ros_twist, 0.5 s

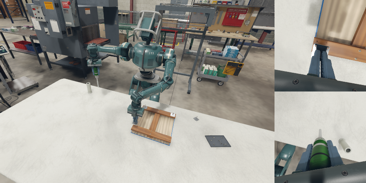R 400 -340 1058, 0 0 -100, 50 -87 0, 31. L 609 108 866, 0 0 -100, 0 100 0, 4. Base. Camera 1262 330 1595, -78 -26 -56, -34 94 4

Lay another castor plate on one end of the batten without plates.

right_twist: {linear: {x: 0.000, y: 0.000, z: 0.000}, angular: {x: 0.00, y: 0.00, z: 0.00}}
right_gripper: {position: 0.000}
left_twist: {linear: {x: 0.000, y: 0.002, z: -0.069}, angular: {x: 0.00, y: 0.00, z: 0.00}}
left_gripper: {position: 0.000}
cmd_vel: {linear: {x: 0.000, y: 0.000}, angular: {z: 0.000}}
